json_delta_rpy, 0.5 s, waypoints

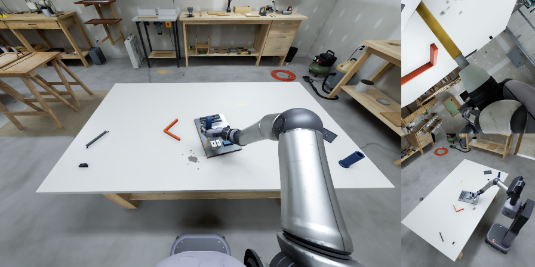R 624 -28 920, 92 39 -9, -40 90 -18, 0, tips 14 56 98, 17 60 104, 4 32 101, -10 46 102. Base. Head 0 50. Camera 129 -1 1435, 65 0 -76, 0 -100 0

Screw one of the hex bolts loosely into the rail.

{"arm": {"position": {"x": 0.2, "y": -0.4, "z": -3.1}, "rotation": {"roll": 0.0, "pitch": 0.2, "yaw": 0.0}, "thumb": {"thumb_x": 2.9, "thumb_y": 15.9, "thumb_z": -10.3}, "index": {"index_x": -0.3, "index_y": -7.7, "index_z": -1.6}, "middle": {"middle_x": 0.9, "middle_y": -5.1, "middle_z": -2.9}, "ring": {"ring_x": 0.0, "ring_y": 0.3, "ring_z": 0.1}}, "base": {"forward": -0.1, "left": 0.2, "turn_left": 0.0}}
